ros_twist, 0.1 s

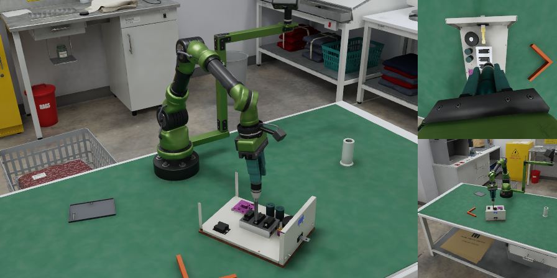R 479 45 213, 12 9 -99, 58 -81 -1, 31. Camera 1417 -569 905, -79 40 -46, 47 88 -4

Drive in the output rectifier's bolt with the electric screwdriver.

twist: {linear: {x: 0.001, y: 0.004, z: -0.010}, angular: {x: 0.00, y: 0.00, z: 0.00}}
gripper: {position: 0.021}
